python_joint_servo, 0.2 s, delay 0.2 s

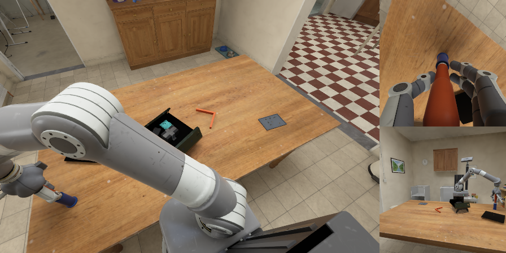R joints -49 39 13 82 -30 72 14, 396 531 140, 0 -1 -100, 86 51 0, 30, tips 0 -27 176, 30 24 178, 0 26 178, -30 122 160. Torso joints 672. Base. Camera 8 125 775, 56 -26 -79, -42 -91 0
arm.servo_j([-0.853, 0.676, 0.234, 1.429, -0.524, 1.253, 0.241])
arm.gripper.move(0.030)
arm.move_thumb(0.000, -0.027, 0.176)
arm.move_index(0.030, 0.024, 0.178)
arm.move_middle(0.000, 0.026, 0.178)
arm.move_ring(-0.030, 0.122, 0.160)
torso.move(0.672)
base.move(0.000, 0.000, 0.000)

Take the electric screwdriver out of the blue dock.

arm.servo_j([-0.854, 0.677, 0.234, 1.429, -0.524, 1.252, 0.242])
arm.gripper.move(0.024)
arm.move_index(0.030, 0.015, 0.178)
arm.move_middle(0.000, 0.020, 0.178)
arm.move_ring(-0.030, 0.125, 0.157)
